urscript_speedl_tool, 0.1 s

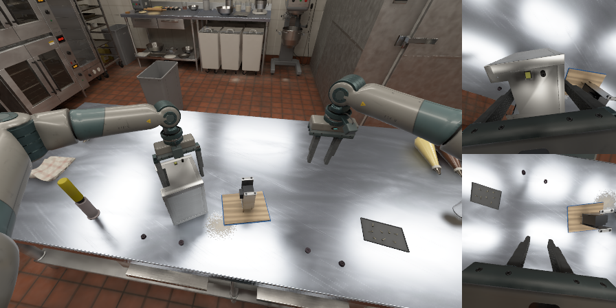R 310 503 499, 0 100 0, -99 1 16, 47. L -176 582 476, 7 98 -16, 91 0 41, 125. Camera 752, 0 69 72, 100 0 0

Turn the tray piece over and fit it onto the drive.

speedl(in_tool([0.000, 0.000, 0.000, 0.00, 0.00, 0.00]), a=5) # right
rq_move(162) # right
speedl(in_tool([-0.004, 0.002, 0.001, 0.02, -0.06, 0.00]), a=5) # left
rq_move(16) # left
